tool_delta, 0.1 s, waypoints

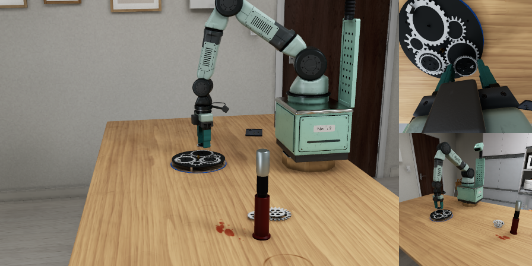R 9 526 1805, 0 100 -1, -30 1 95, 57. Camera 594, 0 26 97, 100 2 0

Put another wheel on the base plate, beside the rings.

R511496516500500504490
